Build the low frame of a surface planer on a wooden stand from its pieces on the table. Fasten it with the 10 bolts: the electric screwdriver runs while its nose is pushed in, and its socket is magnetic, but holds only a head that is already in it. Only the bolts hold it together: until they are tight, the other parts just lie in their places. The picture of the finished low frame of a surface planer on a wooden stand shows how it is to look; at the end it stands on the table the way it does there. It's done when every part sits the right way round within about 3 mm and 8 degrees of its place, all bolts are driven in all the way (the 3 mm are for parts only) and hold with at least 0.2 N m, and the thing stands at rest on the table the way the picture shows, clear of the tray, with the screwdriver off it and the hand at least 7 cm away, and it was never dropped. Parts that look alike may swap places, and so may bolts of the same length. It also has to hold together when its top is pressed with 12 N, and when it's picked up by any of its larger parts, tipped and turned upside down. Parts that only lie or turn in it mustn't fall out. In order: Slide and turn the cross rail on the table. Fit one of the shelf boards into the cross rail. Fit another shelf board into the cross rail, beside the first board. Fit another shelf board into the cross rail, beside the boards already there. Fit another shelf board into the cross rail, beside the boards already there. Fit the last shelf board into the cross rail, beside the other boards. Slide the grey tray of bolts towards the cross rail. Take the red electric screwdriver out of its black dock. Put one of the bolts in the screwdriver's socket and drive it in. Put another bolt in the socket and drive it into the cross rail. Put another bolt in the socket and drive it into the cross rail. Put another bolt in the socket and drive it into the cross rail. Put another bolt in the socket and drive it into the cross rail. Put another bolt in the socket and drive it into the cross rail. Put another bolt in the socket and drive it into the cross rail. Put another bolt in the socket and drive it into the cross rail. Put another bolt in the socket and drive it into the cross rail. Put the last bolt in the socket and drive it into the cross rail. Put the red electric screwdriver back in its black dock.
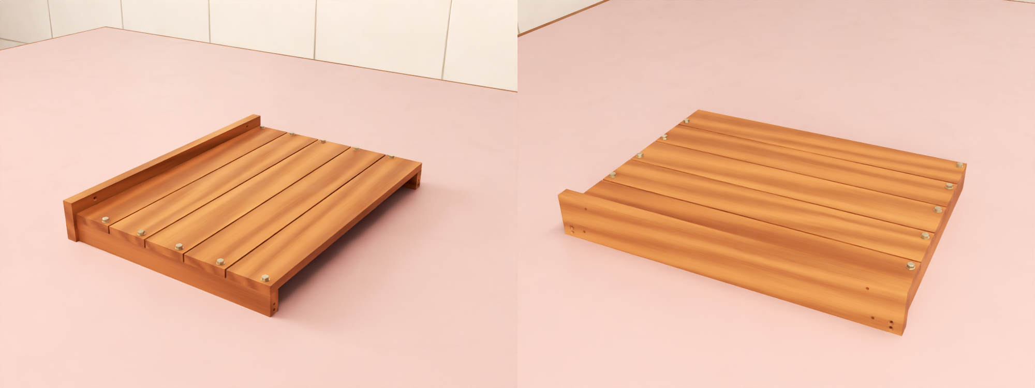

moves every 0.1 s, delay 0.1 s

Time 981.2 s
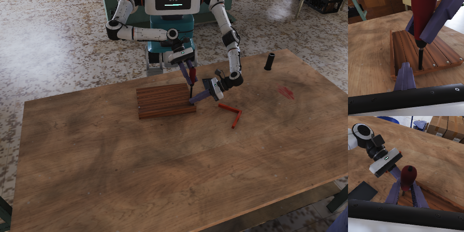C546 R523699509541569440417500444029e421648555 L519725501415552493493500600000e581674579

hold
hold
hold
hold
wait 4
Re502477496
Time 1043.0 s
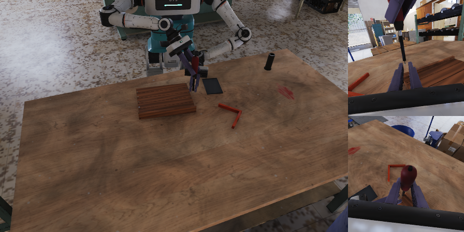C546 R525676498555569453434501425029e416631554 L522708505481515403402500519016e602677596

R501518501 L486513507514500498500
R502522501 L485514506516500497497
R502524502 L484515507516500497496
R501520502 L485515507514500497509
R501514501499499500500 L488515506512500498500
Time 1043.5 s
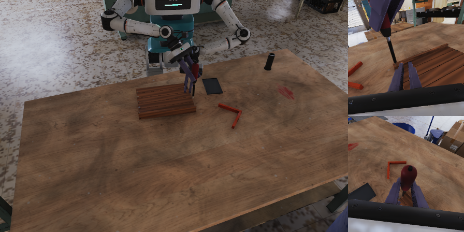C546 R526687499555569453434501425029e417636554 L515716509483540410402500519015e598674589

R500508500 L492515505509500499497
R500504500500500500500 L496515503505500499500
L498513502503500499497
L499509500501500500497
L500506500
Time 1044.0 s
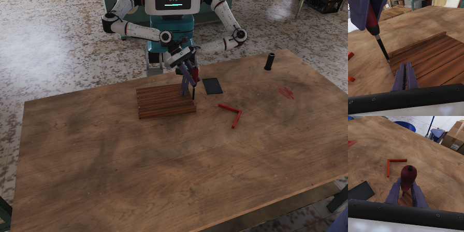C546 R526692499555569453435500424029e417639554 L511724512484553417402500519005e593675586

L501504500
hold
L501502501501500500497
hold
hold
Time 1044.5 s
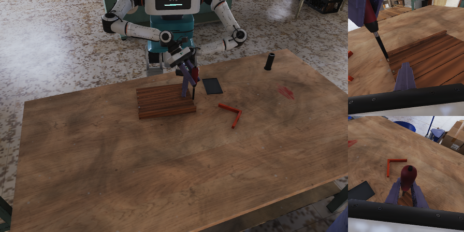C546 R526691499555569453435500424029e417639554 L511725511484553417402500519000e593675587

L500502500
hold
L500502501500500500497
hold
hold
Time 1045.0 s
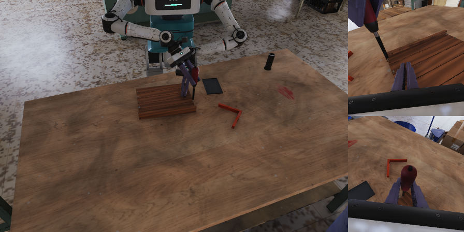C546 R526691499555569453435500424029e417639554 L511725511484553416402500519006e593675587

L501502500
hold
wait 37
R499501500
R499504500
R499505500
